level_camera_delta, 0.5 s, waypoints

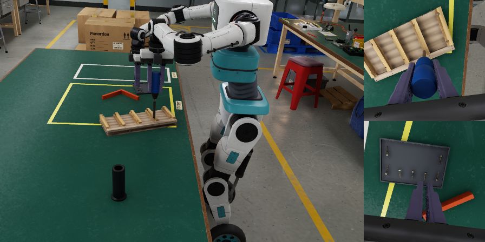R -187 677 1712, 0 100 -1, 27 -1 -96, 6. L -71 552 1342, 0 100 1, 98 0 18, 35. Base. Camera 724, 3 46 89, 100 -7 0

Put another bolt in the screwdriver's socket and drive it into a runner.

R506524502500500500502 L500510500500500500465 B500500500
